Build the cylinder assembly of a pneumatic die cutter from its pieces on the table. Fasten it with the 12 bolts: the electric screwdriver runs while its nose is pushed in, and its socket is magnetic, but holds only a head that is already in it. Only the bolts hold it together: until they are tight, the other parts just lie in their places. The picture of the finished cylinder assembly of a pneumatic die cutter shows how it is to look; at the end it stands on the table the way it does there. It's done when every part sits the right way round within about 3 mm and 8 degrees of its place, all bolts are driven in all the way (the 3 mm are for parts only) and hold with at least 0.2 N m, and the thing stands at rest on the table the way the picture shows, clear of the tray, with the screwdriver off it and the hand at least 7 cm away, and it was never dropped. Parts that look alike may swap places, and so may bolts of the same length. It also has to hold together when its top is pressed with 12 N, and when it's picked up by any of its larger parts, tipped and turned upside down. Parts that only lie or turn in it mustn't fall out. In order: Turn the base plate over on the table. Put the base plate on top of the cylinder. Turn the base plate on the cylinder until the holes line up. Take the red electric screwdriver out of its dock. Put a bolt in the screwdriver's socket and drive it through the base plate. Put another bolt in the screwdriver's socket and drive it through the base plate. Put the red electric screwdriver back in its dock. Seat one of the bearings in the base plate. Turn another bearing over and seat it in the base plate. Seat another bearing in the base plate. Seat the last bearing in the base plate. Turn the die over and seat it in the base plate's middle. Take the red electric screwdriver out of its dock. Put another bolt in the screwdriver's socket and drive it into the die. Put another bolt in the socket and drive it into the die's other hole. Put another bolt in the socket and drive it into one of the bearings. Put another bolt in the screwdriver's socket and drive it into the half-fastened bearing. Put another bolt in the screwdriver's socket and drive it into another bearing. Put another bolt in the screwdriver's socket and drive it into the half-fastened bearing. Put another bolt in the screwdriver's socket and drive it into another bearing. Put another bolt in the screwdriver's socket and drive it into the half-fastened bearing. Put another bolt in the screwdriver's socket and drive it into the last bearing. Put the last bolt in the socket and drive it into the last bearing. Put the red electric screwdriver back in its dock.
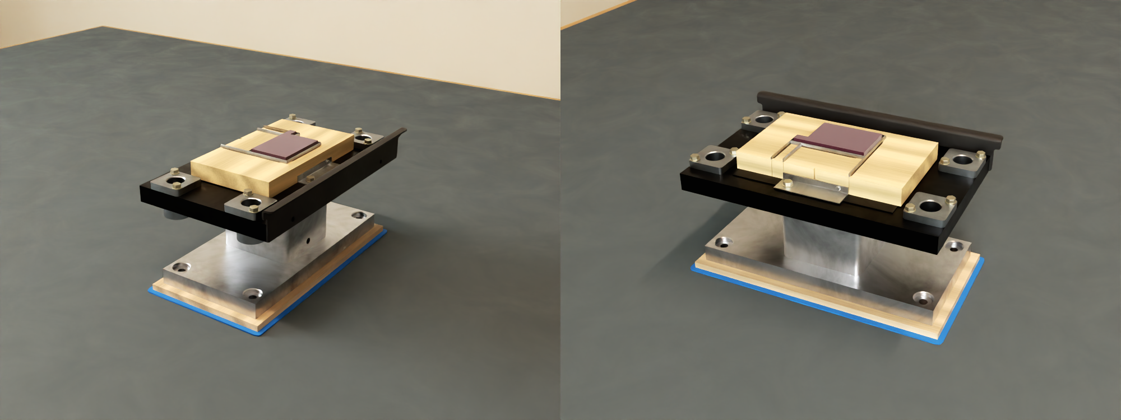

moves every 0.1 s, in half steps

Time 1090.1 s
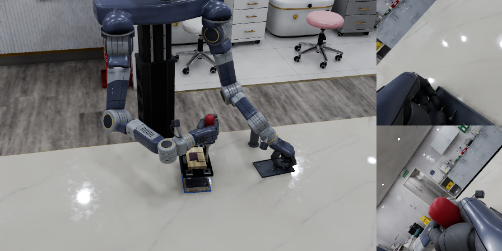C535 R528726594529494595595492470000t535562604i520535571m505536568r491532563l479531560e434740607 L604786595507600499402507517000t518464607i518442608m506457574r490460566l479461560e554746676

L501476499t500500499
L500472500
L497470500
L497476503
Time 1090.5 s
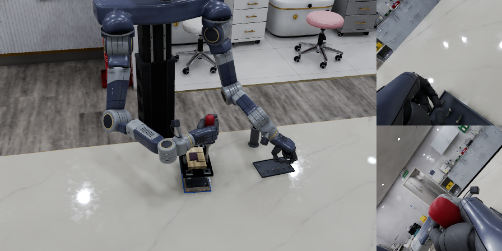C535 R528726594529494595595492470000t535562604i520535571m505536568r491532563l479531560e434740607 L604780594507600499402507517000t518464606i518442608m506457574r490460566l479461560e555746675

L499484501
hold
L500498500
hold
hold
Rl500508489
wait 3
L500500500500502500500
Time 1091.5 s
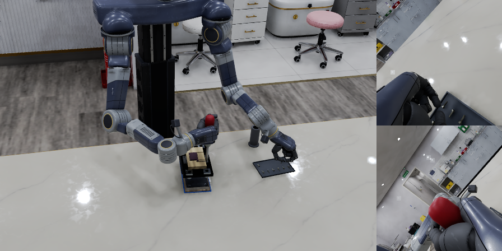C535 R528726594529494595595492470000t535562604i520535571m505536568r491532563l478531560e434740607 L604779595507600499402507517000t518464606i518442608m506457574r490460566l479461560e555746675

L500498500500506500500
Rr498511491 L501496501500514500500
L503496503501526501500
L506496506501538501500
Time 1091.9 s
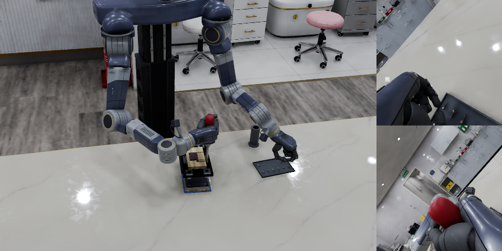C535 R528726594529494595595492470000t535562604i520535571m505536568r491532563l478531560e434740607 L605779595506600499404506528000t518464606i518442608m506457574r490460566l479461560e554746677

L510494507500548503500
L510496507500552503500
L511494506501552501500
Ri502510483 L513492504500554500500e510496518
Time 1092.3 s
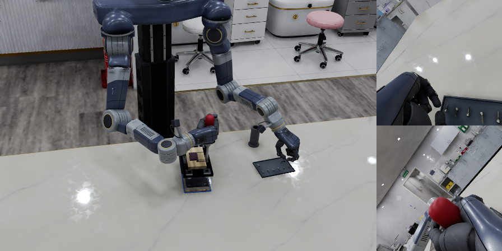C535 R528726594529494595595492470000t535562604i520535571m505536568r490532563l478531560e434740607 L607777596504600497421505561000t518464606i518442608m506457574r490460566l479461560e551747682

L514492506500556500500
L511494509501558501500
Rr499512492 L510492507501558501500
L510492507501556501500
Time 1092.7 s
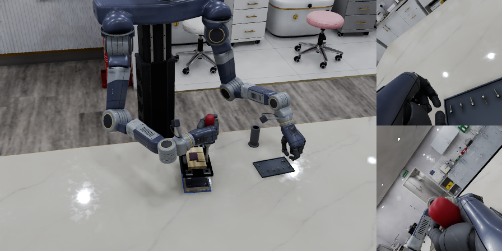C535 R528726594530494595595492470000t535562604i520535571m505536568r491532563l478531560e434740607 L610776597502600497454504589000t518464606i518442608m506457574r490460566l479461560e557745685

L510492507503556500500
L510492507503558500500
L510492507501556501500
Ri502510484 L508492506501554501500
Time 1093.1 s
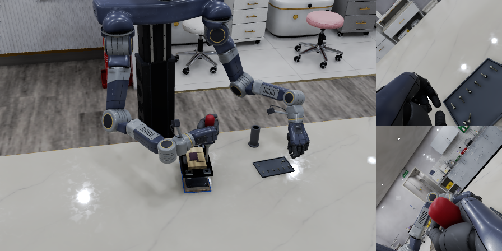C535 R528726594530494595595492470000t535562604i519535571m505536568r491532563l478531560e434740607 L612774599501600498494502600000t518464606i518442608m506457574r490460566l479461560e568740686

L508492503503554500500e562464494
L511490503503552500500
L510490504501548501500
L506492503500542500500
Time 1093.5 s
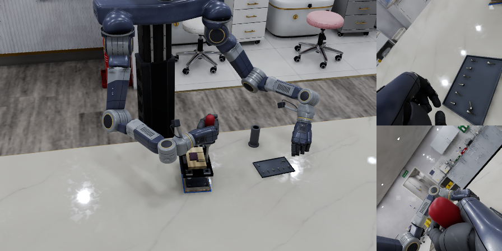C535 R528726594530494595595492470000t535562604i519535571m505536568r491532563l478531560e434740607 L614772600500600499533501594000t518464606i518442608m506457574r490460566l479461560e580733684

L503496503500530500500
L501498501500516500500
L500498500500506500500
hold
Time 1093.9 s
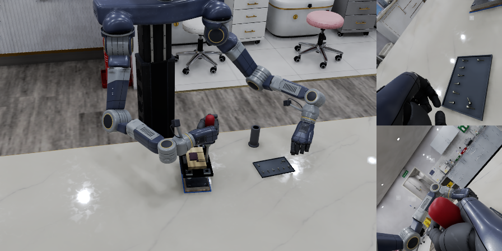C535 R528726594530494595595492470000t535562604i519535571m505536568r491532563l478531560e434740607 L615772600500600499547501588000t518464606i518442608m506457574r490460566l479461560e584730682

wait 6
Ri503510484
hold
hold
hold
hold
hold
Ri502510484
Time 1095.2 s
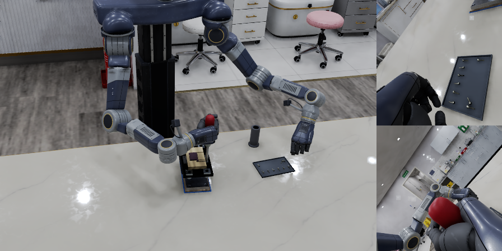C535 R528726594530494595595492470000t535562604i520535571m505536568r491532563l478531560e434740607 L615772600500600499547501588000t518464606i518442608m506457574r490460566l479461560e584730682

Rr498511491
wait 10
Ri501510484
Rr499512492
hold
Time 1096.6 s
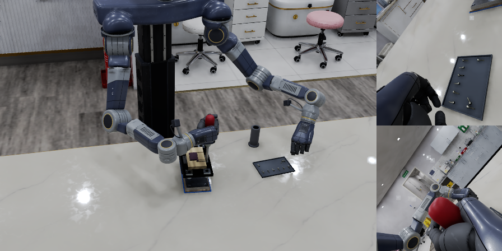C535 R528726594530494595595492470000t535562604i519535571m505536568r491532563l478531560e434740607 L615772600500600499547501588000t518464606i518442608m506457574r490460566l479461560e584730682

Ri502510484
hold
hold
hold
Ri503510484
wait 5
Rm501509488
hold
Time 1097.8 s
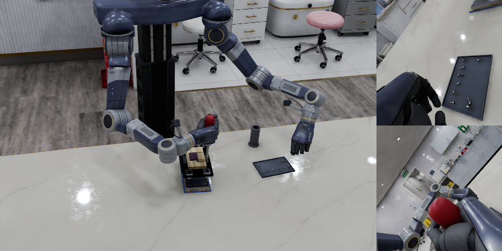C535 R528726594530494595595492470000t535562604i520535571m506536568r491532563l478531560e434740607 L615772600500600499547501588000t518464606i518442608m506457574r490460566l479461560e584730682

hold
Rm500509488
hold
Rl501509489
Rr499511491
hold
Rm499509488
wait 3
Rl500508489
hold
hold
Rl499511488
hold
Rm500509489r498512492 L497500500500498500500
L497500500500490500500
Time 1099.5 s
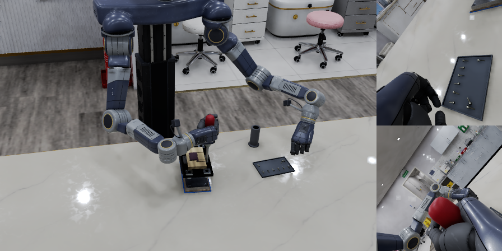C535 R528726594530494595595492470000t535562604i520535571m505536568r491532563l478531560e434740607 L615772600500600499545501589000t518464606i518442608m506457574r490460566l479461560e584730682

L494502500500476500500
L492504497500462500500
L486506494500448500500
L484504490497438500500
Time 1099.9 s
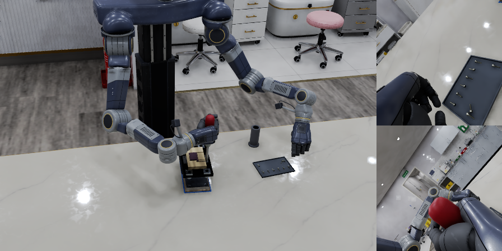C535 R528726594530494595595492470000t535562604i520535571m505536568r491532563l478531560e434740607 L613773599500600499514501599000t518464606i518442608m506457574r490460566l479461560e577735685

L484504490496432499500
L484504493499432499500e435534508
L484504496499432499500
L486506494497430500500
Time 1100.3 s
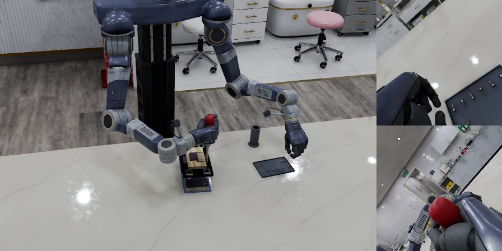C535 R528726594530494595595492470000t535562604i520535571m505536568r491532563l478531560e434740607 L610774598501600497463503593000t518464606i518442608m506457574r490460566l479461560e562743686

L484506493499432499500
R499512499 L486504494500436497500
L486504494500436497500
L486506494499434499500
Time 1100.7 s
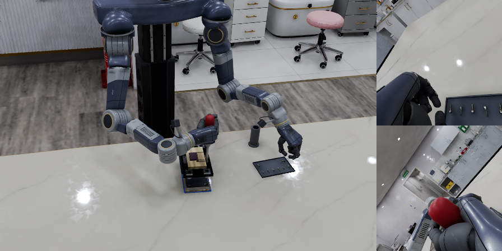C535 R528726594529494595595492470000t535562604i520535571m505536568r491532563l478531560e434740607 L607775597503600497424504564000t518464606i518442608m506457574r490460566l479461560e553747683

Ri502510485r499511491 L484508493497434497500
L487512493499436496500e518496476
L490514493500446497500
L494516494500460497500
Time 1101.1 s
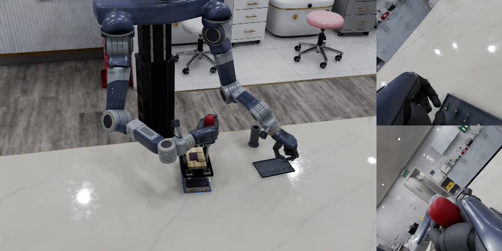C535 R528726594529494595595492470000t535562604i520535571m505536568r491532563l478531560e434740607 L605778595507600498404507526000t518464606i518442608m506457574r490460566l479461560e555746678

L496518496500474500500
L497516497500488500500
L497512500
hold
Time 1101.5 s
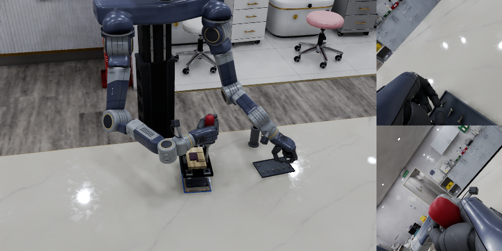C535 R528726594529494595595492470000t535562604i520535571m505536568r491532563l478531560e434740607 L605781595507600499402507518000t518464606i518442608m506457574r490460566l479461560e555746676

hold
hold
R499514499
hold
Ri502510484l499510488
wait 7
Rr498512492
hold
hold
hold
Ri503510484
hold
Rl500510488
hold
hold
L500500500
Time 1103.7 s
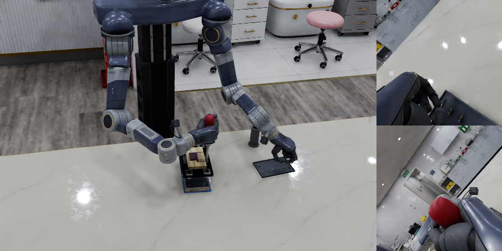C535 R528726594529494595595491470000t535562604i520535571m505536568r491532563l478531560e434740607 L605781595507600499402507518000t518464606i518442608m506457574r490460566l479461560e555746676

L500504500
L500510500500498500500
Rr499511491 L500512500
Ri502510484 L499510499
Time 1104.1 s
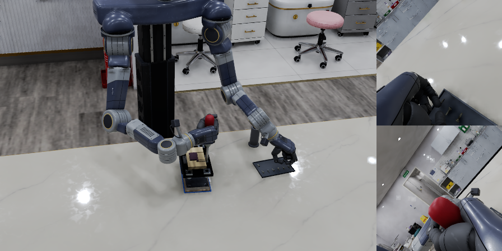C535 R528726594529494595595491470000t535562604i520535571m505536568r491532563l478531560e434740607 L605783595507600499402507517000t518464606i518442608m506457574r490460566l479461560e555746676

L499510499
L499512499
L499512499
L499510499
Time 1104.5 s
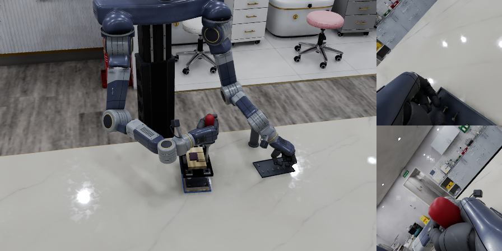C535 R528726594529494595595491470000t535562604i520535571m505536568r491532563l478531560e434740607 L605785595507600499402507517000t518464606i518442608m506457574r490460566l479461560e555746676

L497510500499498501500
Rl499510488 L497508500
L499508499
L500506497
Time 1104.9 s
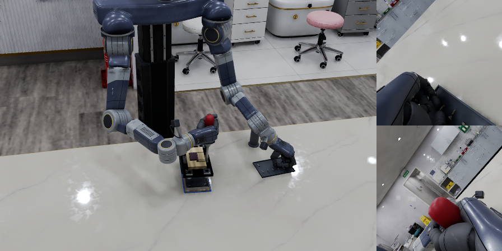C535 R528726594529494595595491470000t535562604i520535571m505536568r491532563l478531560e434740607 L604787595506600498402506516000t518464606i518442608m506457574r490460566l479461560e554746676

L501504499
L500504500
L499506501
L500508500t500500501
L501510501
Ri502510484 L500500500
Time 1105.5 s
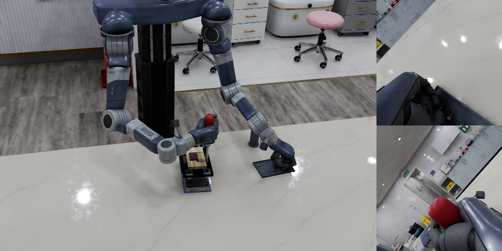C535 R528726594529494595595491470000t535562604i520535571m505536568r491532563l478531560e434740607 L604788594507600498402507517000t517464605i519442607m506457574r490460566l479461560e554746676

hold
hold
Lt500501501
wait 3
Rr499512492
Lt500502501
Lt500502502
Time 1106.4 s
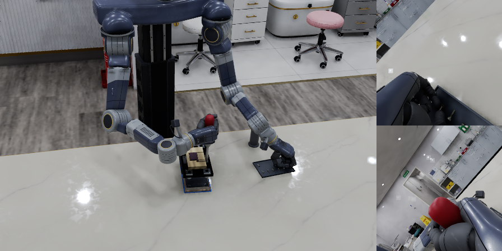C535 R528726594529494595595491470000t535562604i520535571m505536568r491532563l478531560e434740607 L604787594506600498402506516000t518464606i518442608m506457574r490460566l479461560e555746676

Rl500510487
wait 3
Rr498511491
hold
Lt500502501
hold
hold
Lt499503501
hold
Rl499510488
hold
L499502501t500502501
hold
Rl500510488
hold
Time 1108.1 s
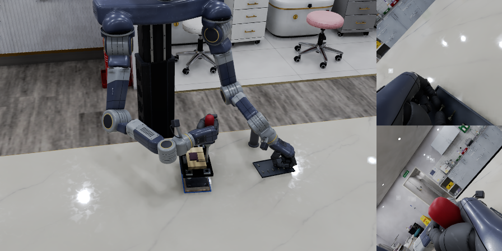C535 R528726594529494595595491470000t535562604i520535571m505536568r491532563l478531560e434740607 L605787594506600498402506516000t518465606i518442608m506457574r490460566l479461560e555746676

hold
Lt500501501
Rr499512492
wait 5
L497506500t499501501
L496508501t500496500i501505500
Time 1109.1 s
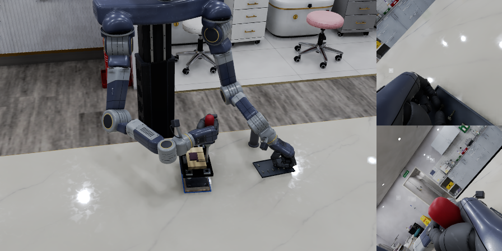C535 R528726594529494595595491470000t535562604i520535571m505536568r491532563l478531560e434740607 L604788594506600498402507517000t517464606i519442608m506457574r490460566l479461560e554746676

Li500505500
hold
Li500503500
Lt500503501i500500501
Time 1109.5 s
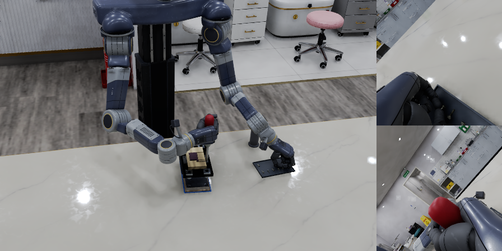C535 R528726594529494595595491470000t535562604i520535571m505536568r491532563l478531560e434740607 L604788595507600498402507517000t518461606i519447607m506457574r490460566l479461560e554746676

Lt500500499i500502499m500500499r500500499l500500499
Rr498511491 Lt501497498i501504498m500500497r500500497l500500497
Ll501500497
Lm500500497r500500497
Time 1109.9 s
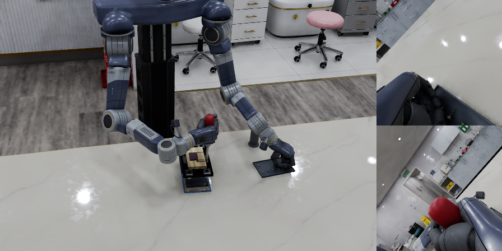C535 R528726594529494595595491470000t535562604i520535571m505536568r491532563l478531560e434740607 L604788595507600498402507516000t518461605i520448607m506457571r490460563l479461557e554746676

Lm500500497r500500497l501499497
Lm500500497
L497504500m500500497r500500497l500500498
L497502500m500500497r500500497l500500498
L497498500i500504498m500500497l500500498
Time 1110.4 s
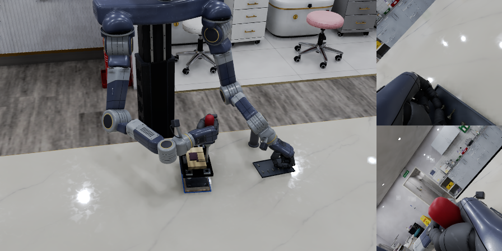C535 R528726594529494595595491470000t535562604i520535571m505536568r491532563l478531560e434740607 L604788595507600498402507516000t518461605i520448607m506457567r490460559l479461554e554746676

L497494500t500496499m500500497r500499498l500499498
L499490501
L500486500t500498500i501503499m500499499r500498499l500499499
L500486500t500497499l500499500
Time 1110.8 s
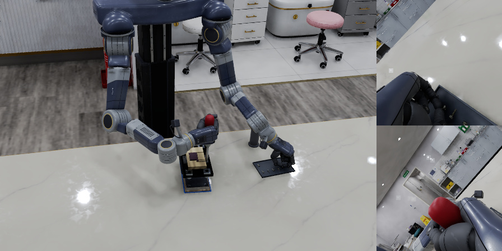C535 R528726594529494595595491470000t535562604i520535571m505536568r491532563l478531560e434740607 L604786595506600498402506517000t518460605i519448607m506456564r490459557l479460552e554746676

L499488499t500496498i501505498m500499499
Rr499512492l499510489 Lr499499499l500499499
Lt500495498
L500500500i501505497
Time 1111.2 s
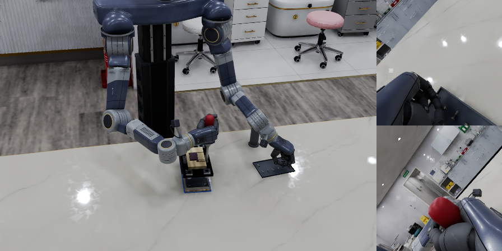C535 R528726594529494595595491470000t535562604i520535571m505536568r491532563l478531561e434740607 L604784595506600498402506516000t518460606i519448608m506455563r490458556l478458551e554746676

Lr500499499
hold
R500512500 L500496500m500499499
R500510500 L499488501
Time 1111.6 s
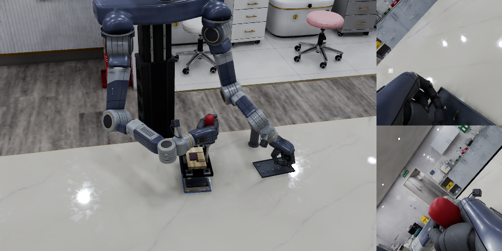C535 R528726594529494595595492470000t535562604i520535571m505536569r491532563l478531561e434740607 L604784595506600498402506517000t518460606i520448608m506455563r490457556l478458551e554746676

R500508500 L492478503497502500500
R500502500l500510488 L479468507490504504500
R497496500 L463462511483508508500
R499484499 L442460513473512513500
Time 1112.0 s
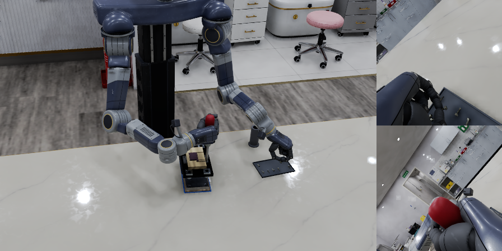C535 R528726594529493595595492470000t535562604i520535571m505536568r491532563l478531561e434741607 L600778596503600491402505520000t518460606i520448608m506455562r490457556l478458551e549748679

R501476496506500500500 L429464511466514520500t501495498
R506466483510504499500 L426472500467514530500
R513468470514508500500l500509488 L429478486472514540500
R521478451521512501500r498511491 L428486470474514551500
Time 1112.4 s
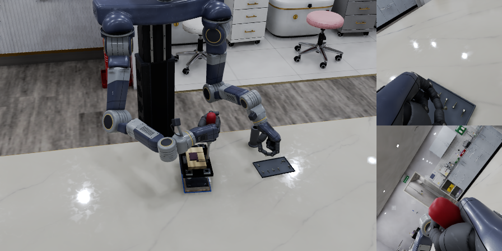C535 R530720590532486594594495467000t535562604i520535571m505536568r491532563l478531560e435740605 L583771594480593469405490530000t518460606i520448608m506455562r490457556l478458551e536749685

R528486435527516504500 L427490457476516558500
R533488422531520506500 L428490456477518559500
R534488418534522506500e517484477 L425488459480518559500
R534486421534522506500 L422490459479518561500
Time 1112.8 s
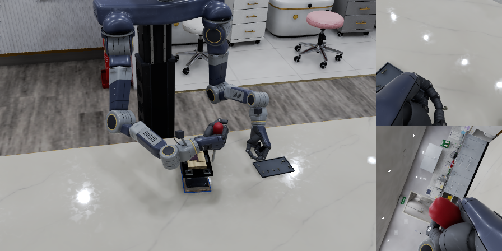C535 R538717573545466583589507455000t535562604i520535571m505536568r490532563l478531560e439737601 L566768584440569460422458545000t518460606i520448608m506455562r490457556l478458551e541749683

R533484422534522506500m500509488 L424492457479516561500
R537486418537522506500 L436494462483514554500
R538488414537524506500r499512491 L449496469484512544500e527496493
R540488412535524507500 L463496477489508531500
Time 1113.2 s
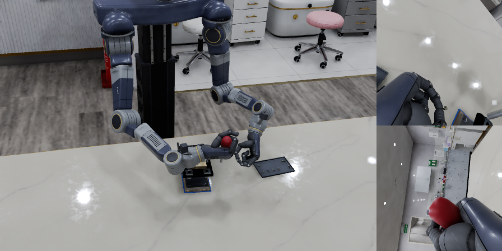C535 R546713553558448562580524445000t535562604i520535571m505536568r490532563l478531560e445733597 L550765576414534461448439560000t518460606i520448608m506455562r490457556l478458551e545748681

R537488415535522507500 L477498486494504520500
R531488427531520506500e526474477 L486498494497502508500
R524490442525518506500r499512492
R517490460518512504500
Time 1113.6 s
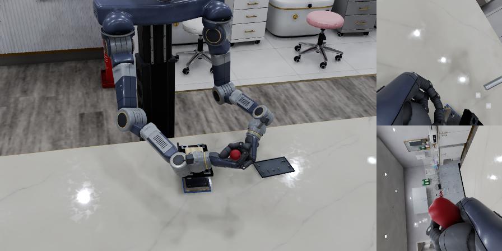C535 R554711536568438540571540442000t535562604i520535571m505536568r491532563l478531560e451728592 L547764574411525462455437563000t518460606i520448608m506455562r490457556l478458551e546748681

R511492477511508503500 L500500503
R506494492
hold
L499500501
